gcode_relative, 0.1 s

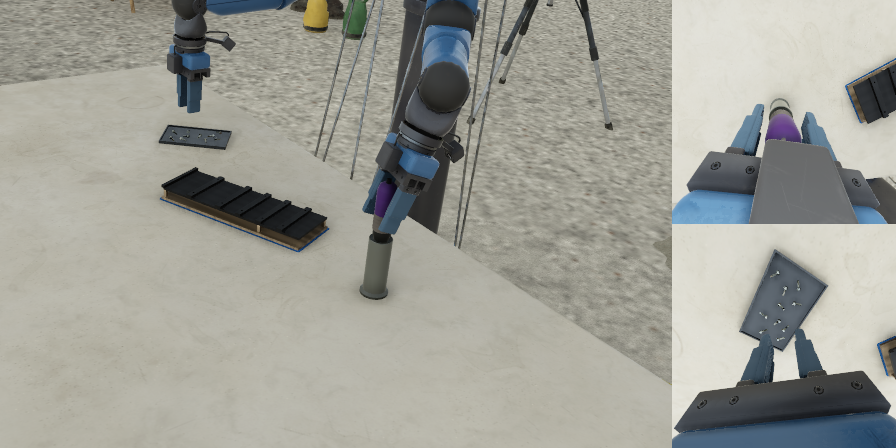R 409 -202 88, 0 0 -100, -1 100 0, 30. L 439 474 144, 33 -9 -94, -27 -96 0, 53. Base. Camera 1222 1280 735, -57 -67 -48, -79 61 9

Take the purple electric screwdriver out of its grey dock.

T2 G91 G1 X0.1 Y0.0 Z-0.3 A0.0 B0.0 C0.0 S20.1
